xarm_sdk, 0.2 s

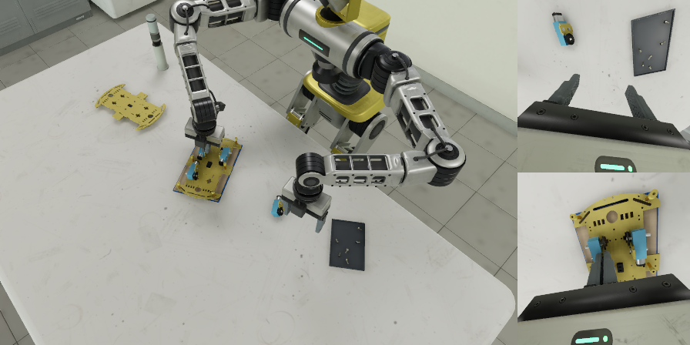R 445 -114 809, -4 -20 -98, -55 83 -14, 2. L 430 310 897, 0 1 -100, -26 97 0, 83. Base. Camera 858 651 1822, -38 -46 -80, -76 65 -1
right.set_servo_cartesian([445.2, -113.7, 809.0, -171.6, -7.9, -147.7])
right.set_gripper_position(17)
left.set_servo_cartesian([430.0, 309.9, 896.7, 179.7, 0.2, -164.9])
left.set_gripper_position(644)
base.move(0.0, 0.0, 0.0)

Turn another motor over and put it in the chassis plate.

right.set_servo_cartesian([444.2, -111.4, 808.2, -171.7, -8.0, -147.7])
right.set_gripper_position(2)
